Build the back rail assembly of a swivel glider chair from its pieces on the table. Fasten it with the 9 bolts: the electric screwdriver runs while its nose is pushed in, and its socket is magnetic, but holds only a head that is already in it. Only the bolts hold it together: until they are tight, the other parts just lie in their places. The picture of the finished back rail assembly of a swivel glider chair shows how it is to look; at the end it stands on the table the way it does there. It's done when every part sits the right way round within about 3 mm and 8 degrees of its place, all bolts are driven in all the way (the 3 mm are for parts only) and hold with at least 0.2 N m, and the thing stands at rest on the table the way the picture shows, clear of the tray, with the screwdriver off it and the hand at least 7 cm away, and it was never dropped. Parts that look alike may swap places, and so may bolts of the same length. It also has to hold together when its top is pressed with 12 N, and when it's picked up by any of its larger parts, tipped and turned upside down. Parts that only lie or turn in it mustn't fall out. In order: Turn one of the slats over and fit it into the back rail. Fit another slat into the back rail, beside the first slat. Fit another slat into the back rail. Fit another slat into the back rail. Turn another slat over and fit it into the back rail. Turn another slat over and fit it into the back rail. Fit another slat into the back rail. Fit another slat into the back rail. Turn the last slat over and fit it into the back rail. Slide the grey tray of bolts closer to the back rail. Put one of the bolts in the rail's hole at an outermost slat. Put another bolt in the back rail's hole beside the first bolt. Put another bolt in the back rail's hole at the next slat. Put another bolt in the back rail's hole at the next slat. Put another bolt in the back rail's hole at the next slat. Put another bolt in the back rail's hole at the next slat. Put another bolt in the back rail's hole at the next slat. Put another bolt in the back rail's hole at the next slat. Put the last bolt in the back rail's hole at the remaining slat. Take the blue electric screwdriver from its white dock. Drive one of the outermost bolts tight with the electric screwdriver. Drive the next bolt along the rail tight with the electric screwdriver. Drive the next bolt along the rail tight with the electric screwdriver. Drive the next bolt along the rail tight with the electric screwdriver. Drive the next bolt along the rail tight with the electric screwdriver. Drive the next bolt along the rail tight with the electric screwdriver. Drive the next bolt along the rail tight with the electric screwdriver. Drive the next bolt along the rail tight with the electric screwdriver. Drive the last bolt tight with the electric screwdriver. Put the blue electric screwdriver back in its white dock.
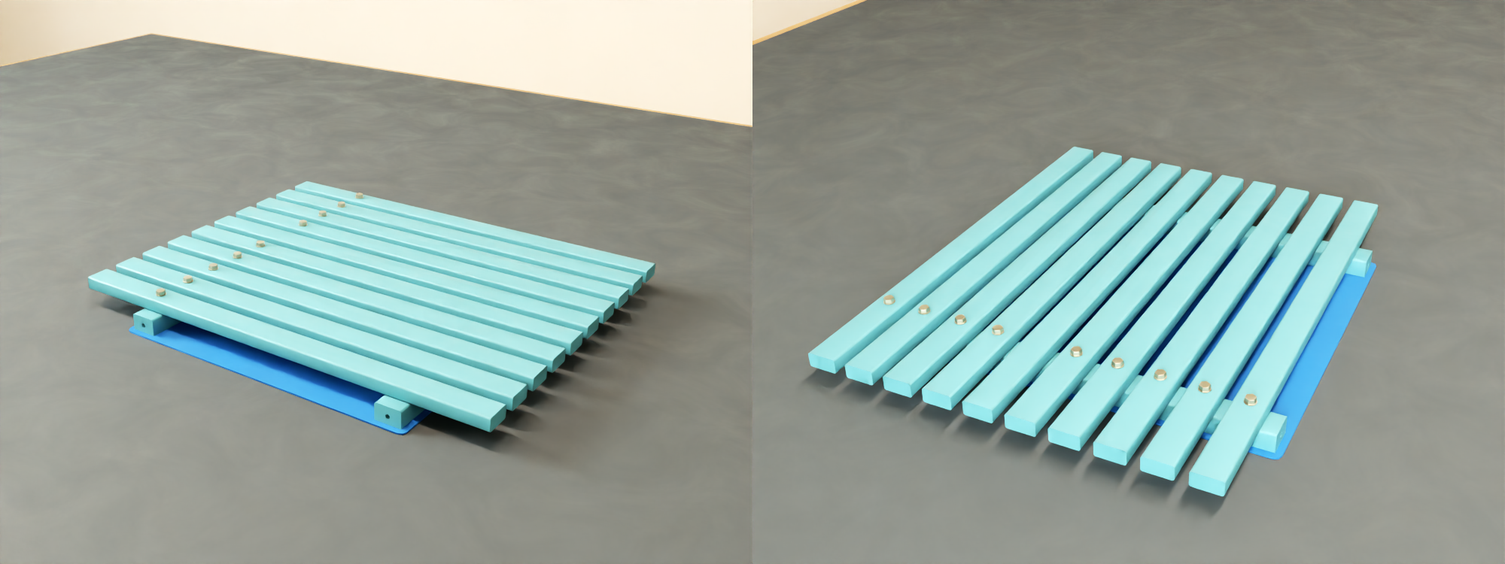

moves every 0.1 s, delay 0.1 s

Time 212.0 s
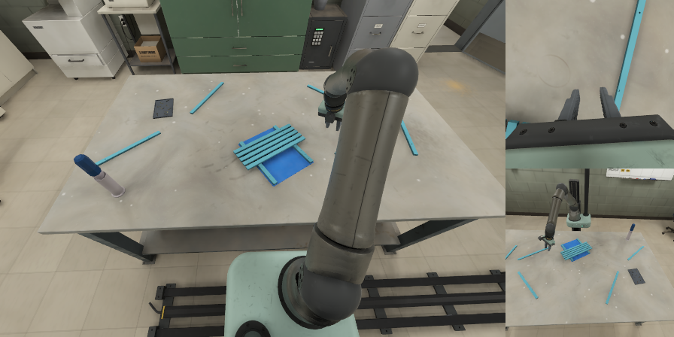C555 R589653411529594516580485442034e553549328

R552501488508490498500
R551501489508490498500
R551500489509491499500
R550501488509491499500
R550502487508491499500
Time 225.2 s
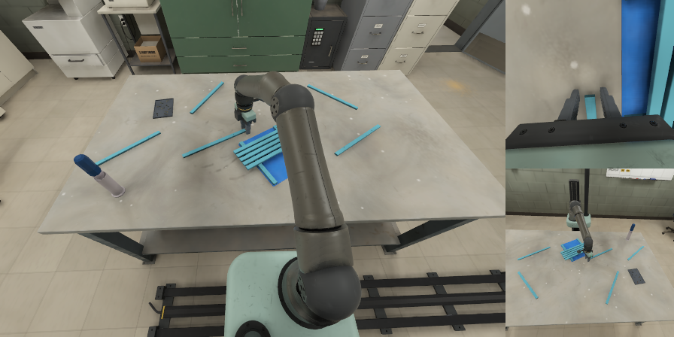C555 R491670426498600501552502414034e522577348

R484483490
R476486486
R478492487
R486497491
R493500496
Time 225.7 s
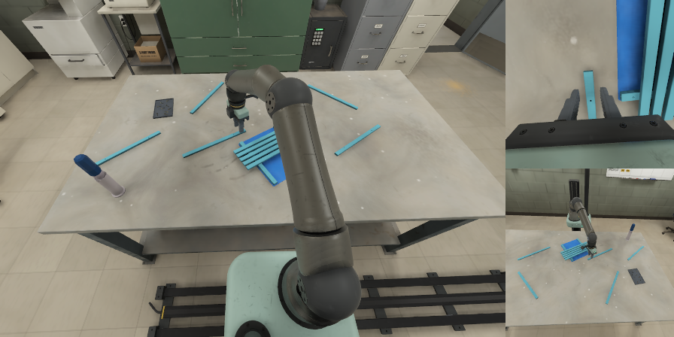C555 R483663421498600501552502414034e518571344

hold
hold
hold
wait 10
R501502500
R502510501
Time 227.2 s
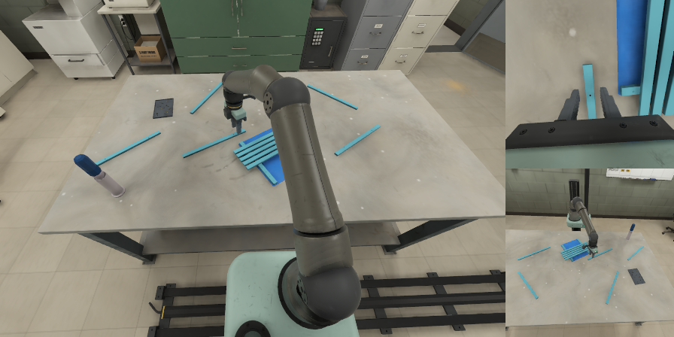C555 R481663420498600501552502414034e517570343

R502517501
R501517500
R501513499
R500507500500501500500
hold
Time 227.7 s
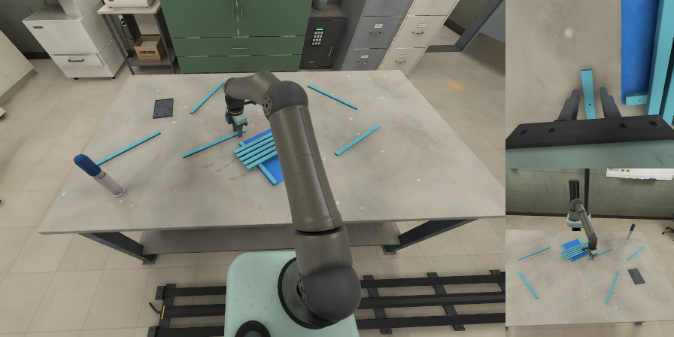C555 R482670420498600501552502414034e517573345

hold
R500500500500500500466
hold
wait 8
R500499500
R501493500
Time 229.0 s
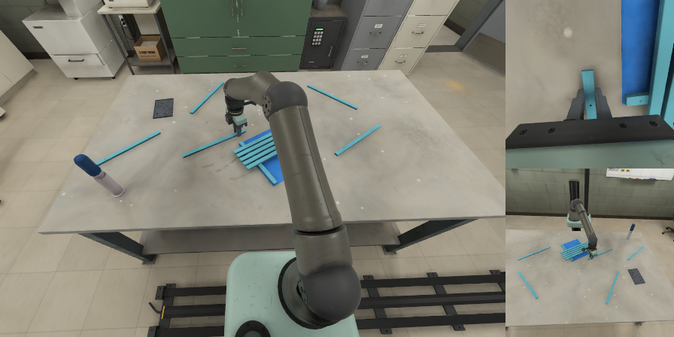C555 R482670420498600501551502414016e517574345

R504485499
R508474497
R514468495e514479491
R528473492
R541483488
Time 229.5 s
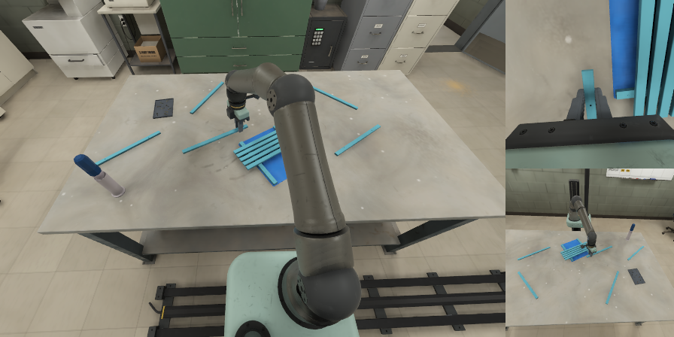C555 R485660419498600501551502414016e520567342

R546491485
R547497485500500499500
R547500484
R547500483
R549500484500501499500
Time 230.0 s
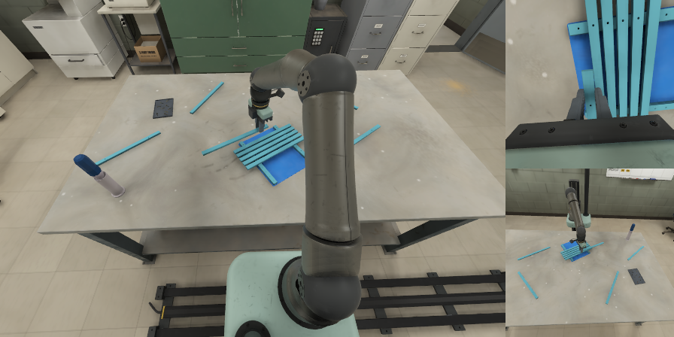C555 R509656411499600502551502414016e534554334

R549500485e525487488
R549500484
R549500484
R547499484
R546501485500501499500
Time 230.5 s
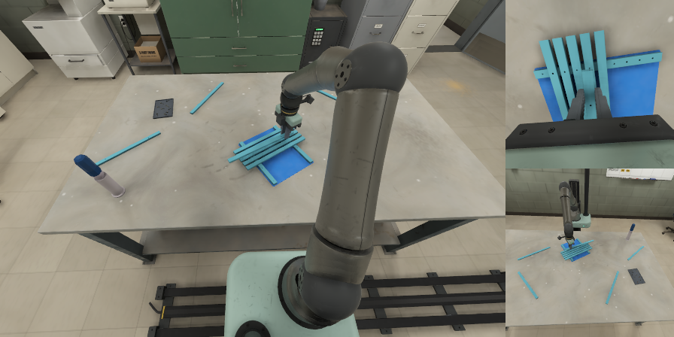C555 R536656402500600502551502414016e546547327

R538508487
R528516490
R516518494
R505515499
R500508500
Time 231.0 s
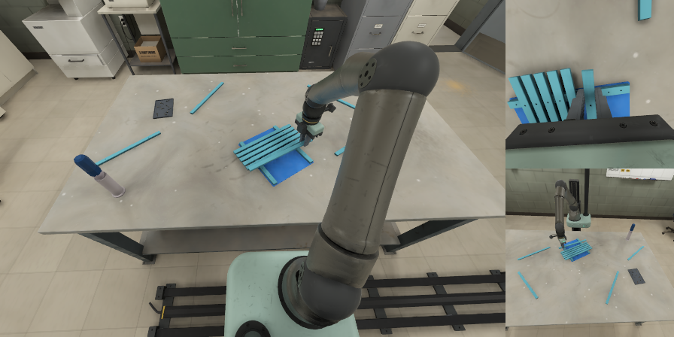C555 R554662396501600502550501413016e554546324

hold
R500500500
hold
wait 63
R500501500
R500503500
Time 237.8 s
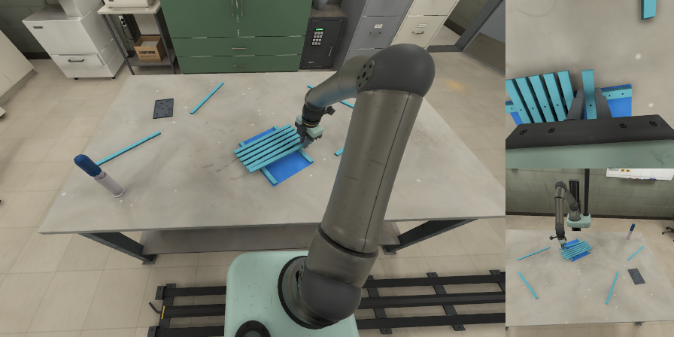C555 R554664396501600502550501413016e554547325

R501504500
R501505500
R500505500
R499505500
R500505500
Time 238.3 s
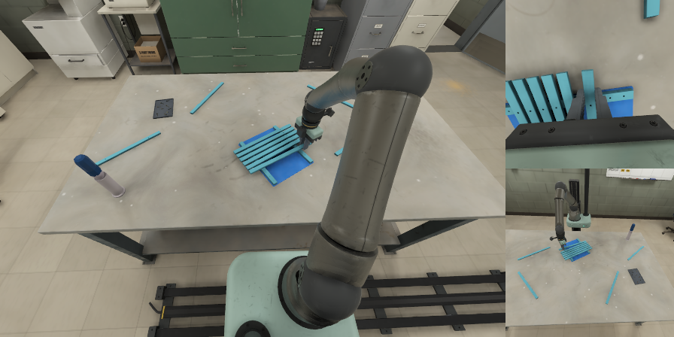C555 R555666396501600502550501413016e554548326

R500505500
hold
hold
hold
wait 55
R500501500500500499515
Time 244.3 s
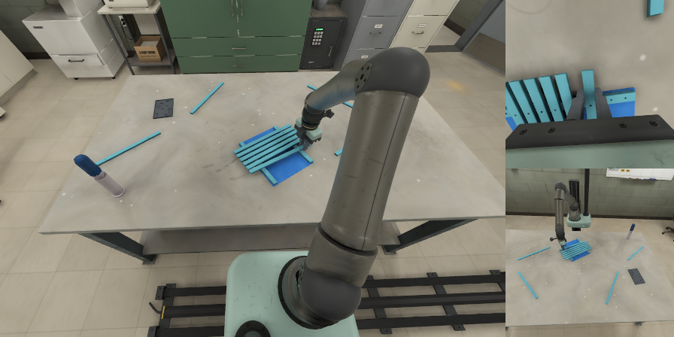C555 R554668396500600502550501413016e555549327

R500501500500500499505
hold
hold
hold
R500498501505500502500
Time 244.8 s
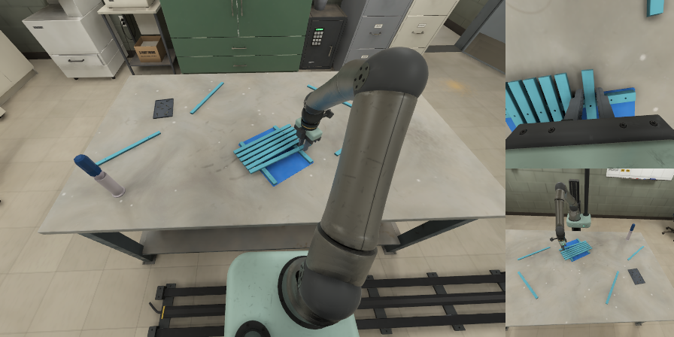C555 R555668396501600502550501413021e554549327

R500497500511500506500
R500496500514500508500
R500497500514500509500
R499497501511500507500
R499498503
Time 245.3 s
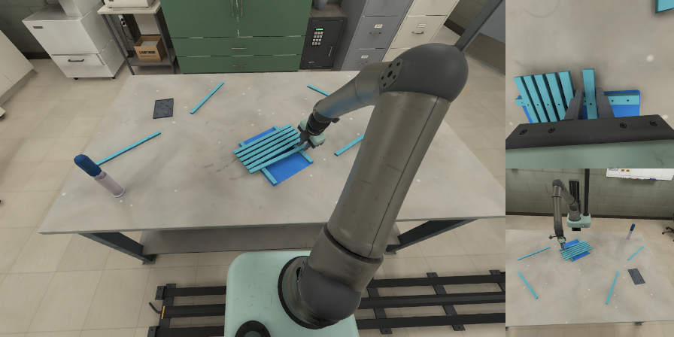C555 R555666397490597522548524416021e561545321

R497500505
R497501505
R497501504
R497500504
R498500503
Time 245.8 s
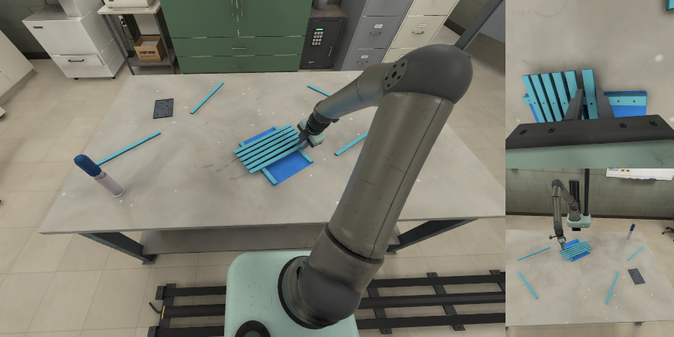C555 R553666399488596524548527416021e562545320

hold
hold
hold
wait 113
R501494500e503498495
R503485498
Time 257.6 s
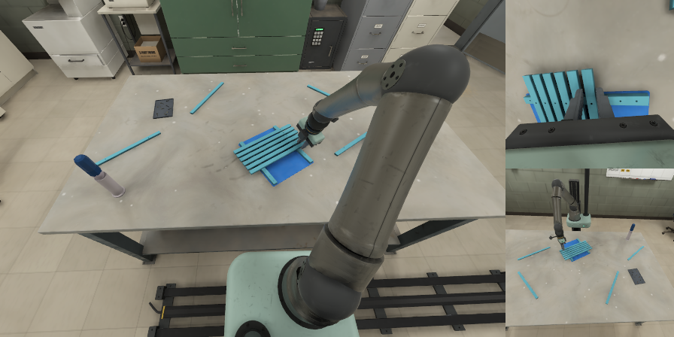C555 R553666399488596524548527416021e562545321

R510474496501500498500
R517468495501500495513
R528476493501501490500
R537489491501501485500
R538498490502500482500
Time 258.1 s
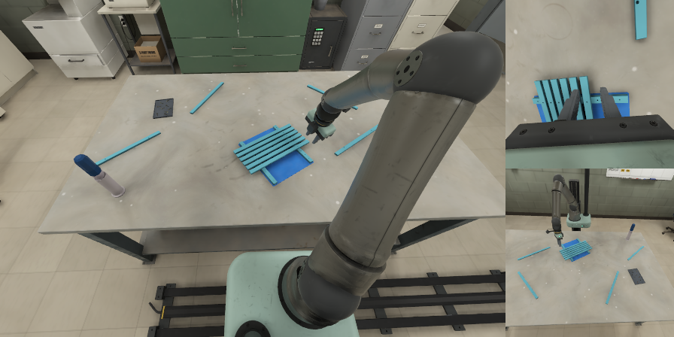C555 R563653397499597526550523416034e559539312

R537502491502500481500
R537504491502500480500
R538505492503500481500
R536504492503499482500
R532504493503498484500e469506513
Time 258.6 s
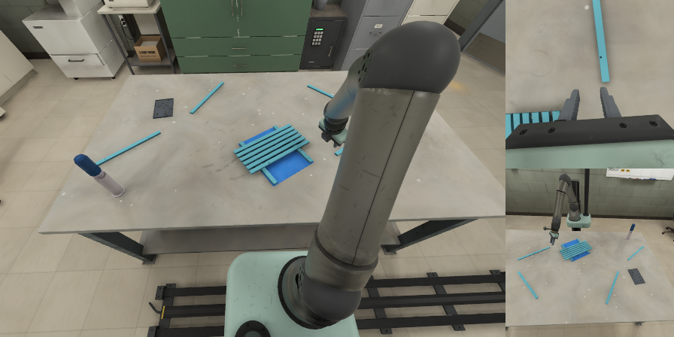C555 R583654392532590530556508417034e546536313

R523503495502499488500
R515502496501499492500
R507501497501499495500
hold
hold
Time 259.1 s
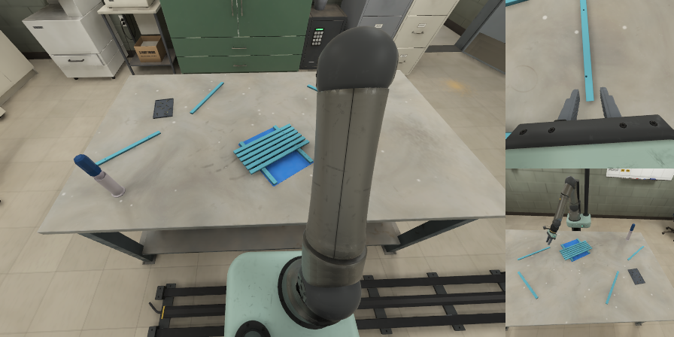C555 R592656389545582534559502419034e533539319

hold
hold
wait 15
R500504501
R500512501
R500520502
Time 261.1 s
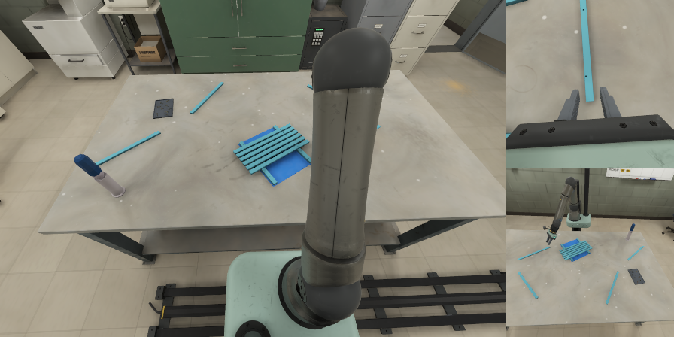C555 R592657389545582534558501419034e532540319

R501526503
R500525503
R499519501
R500511499
hold
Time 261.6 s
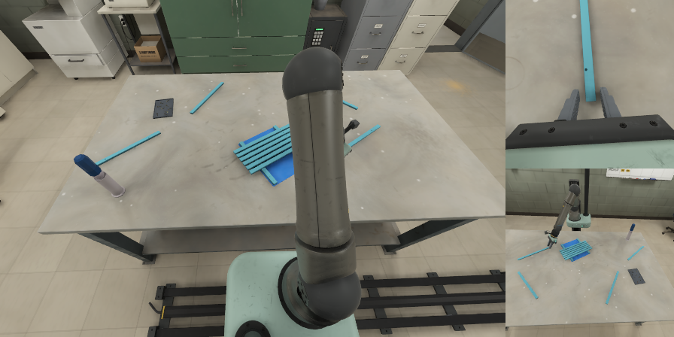C555 R592669390545582534558501419034e524550330

hold
R499500500500500500466
hold
R500500500
hold
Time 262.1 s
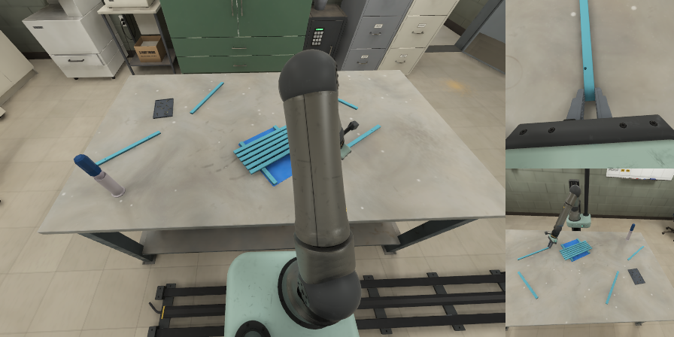C555 R592669390545582534558501419016e523551331

hold
hold
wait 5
R499494501
R498486501500499500500
R494480501499494502500
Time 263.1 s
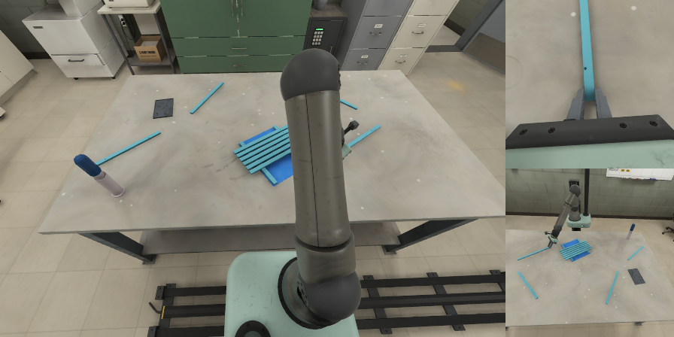C555 R592669390545583534558501419016e524550330

R488477503497489504500
R483476505496485504500
R481478507496483504500
R480481507496483504500
R480482506496483504500
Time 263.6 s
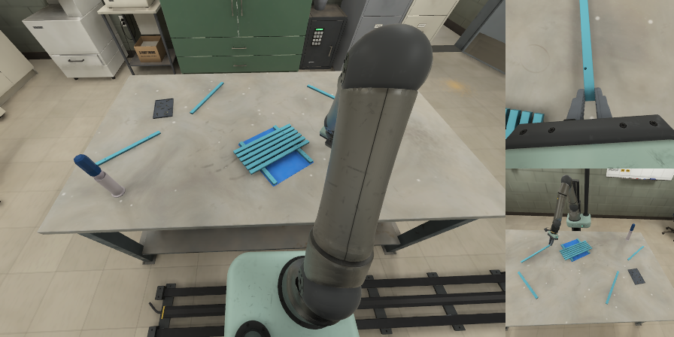C555 R585657392533587538574501433016e544537315

R479482506495482504500
R480482507495482503500
R480483507495482503500
R479484507494483503500
R480484507494483503500
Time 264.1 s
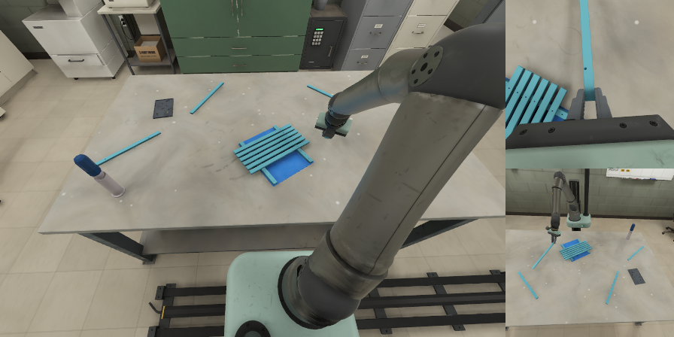C555 R573647395515592537592501461016e560534305

R481483507494483502500
R481482506494483501500e515505499
R480482506494483501500
R481483507494483501500
R480483507494483500500
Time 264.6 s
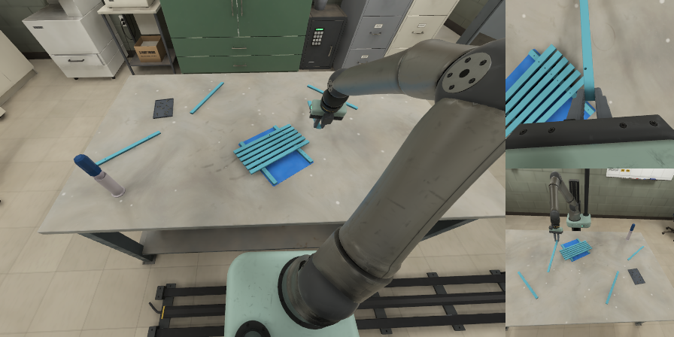C555 R563637399501596528600501493016e568536303

R481483507493483499500
R481482507493483499500
R480482507494483499500
R480481507494483498500
R481482507494483498500
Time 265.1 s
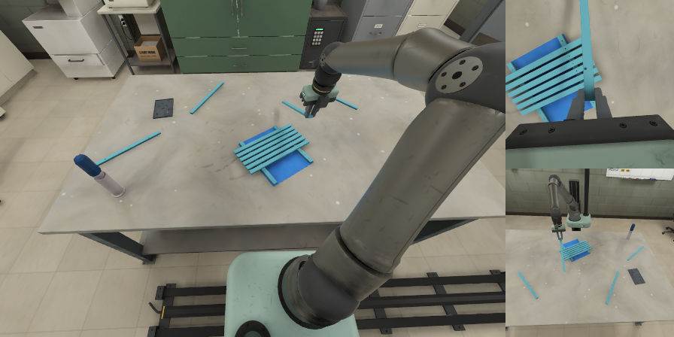C555 R552627402495599514597501526016e570540309

R481483507494483497500
R481483507494483497500
R480483507494483496500
R480484507494484496500
R480483507494484495500
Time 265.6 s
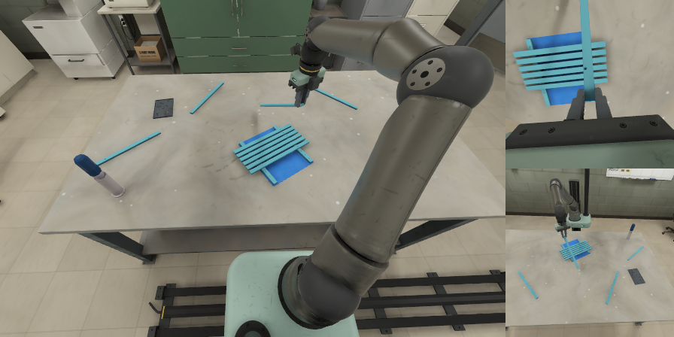C555 R541618405498600500583501556016e565545318

R481484507494483495500
R480484506495483495500
R479484507496484494500
R480484507496484493500
R481485507496483493500
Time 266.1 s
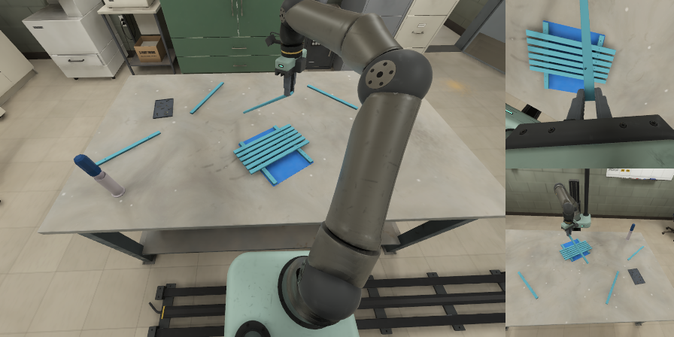C555 R530609409510599491562501579016e555551329

R482485506496483493500
R481486506496484492500
R480486507497484492500
R480486507498484492500
R481487506498484491500
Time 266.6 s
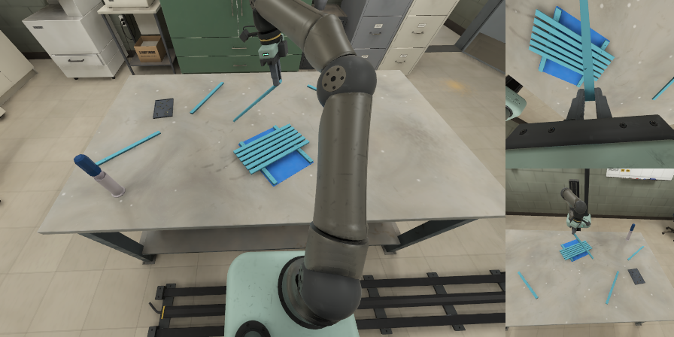C555 R520601412527596489534501594016e540557336

R481488505498484491500
R481488505499484491500
R482488505500484491500
R481488507500484490500
R481488507500484490500
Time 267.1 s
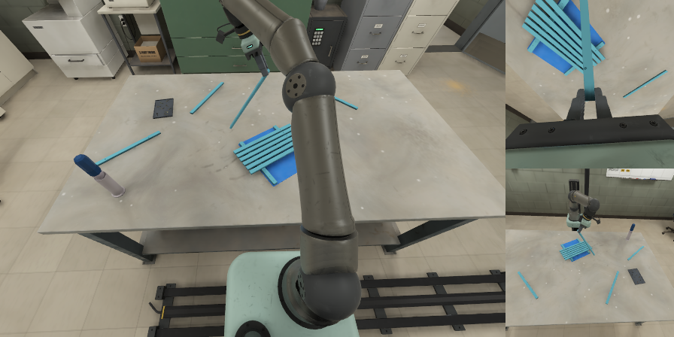C555 R510594415545589497504501600016e525560338

R482489506501484490500
R484490505502485490500
R483492505503485490500e491496495
R482493506503485490500
R482493506504485490500
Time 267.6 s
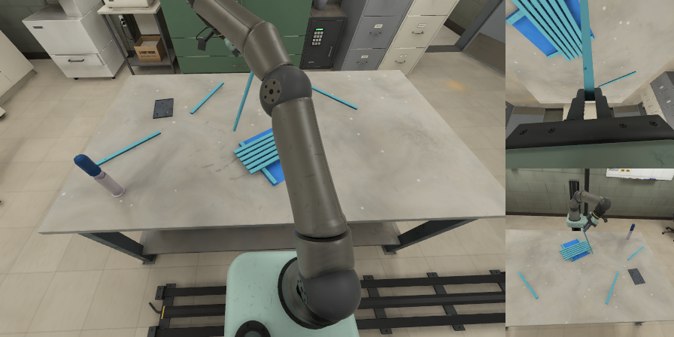C555 R500588419560579515475501597016e515561337

R482495506505486489500
R484497506505486489500
R485498505506486489500
R485499504507487489500
R486501504507488489500
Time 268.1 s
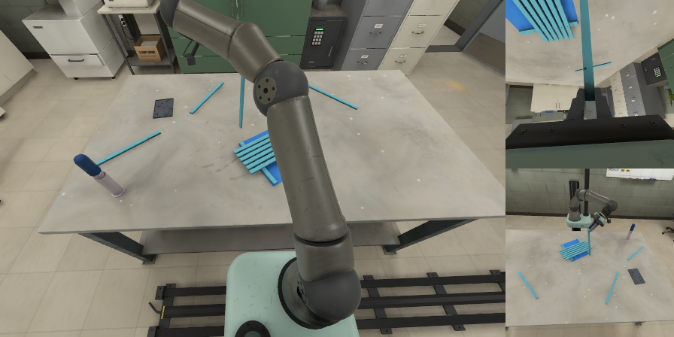C555 R491586422568562539450501586016e512556332

R487504504508488489500
R488506503510489488500
R490510502510491488500
R493516503510493489500e498501501
R495522502509495491500
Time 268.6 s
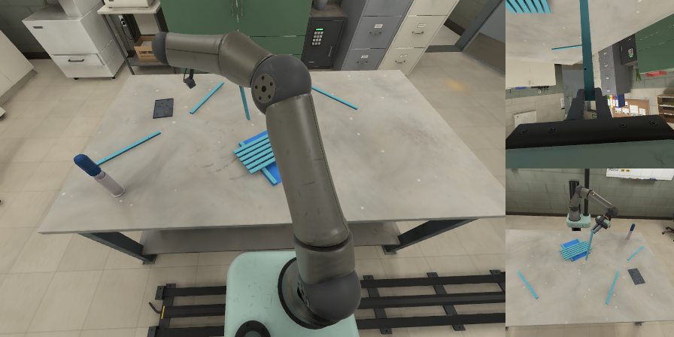C555 R484589424569538562433500574016e511552328

R494527499505497495500
R492530495500498500500
R487528487494500505500
R479525477489500510500
R473529473485500513500
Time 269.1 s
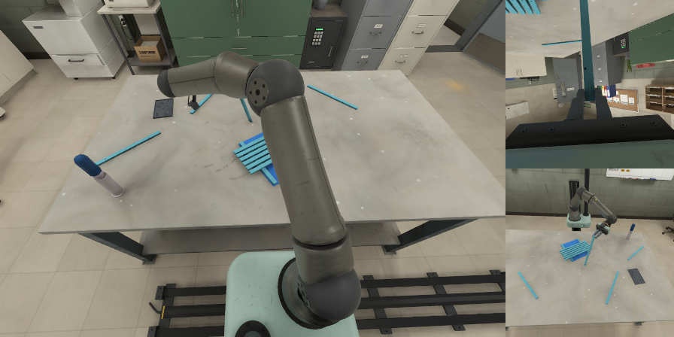C555 R480602422567530568429500570016e508555330

R474532474484500514500e501504504
R475535476484501514500
R478536477484501514500
R480538478484501514500
R483539480484500515500
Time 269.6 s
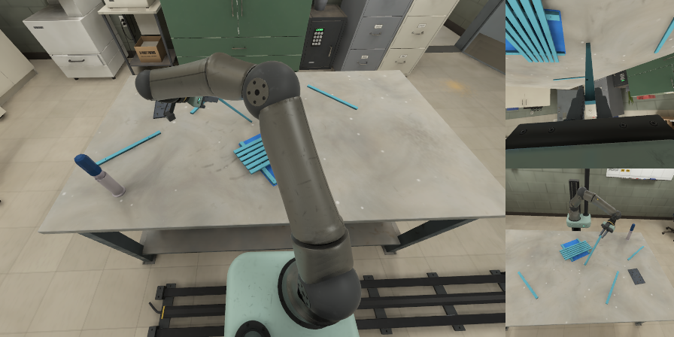C554 R464615406556560557428500570017e507555330

R483538481485500515500
R481536478485500514500e508511513
R482538480485500513500
R484539483485500514500
R486540486485501514500
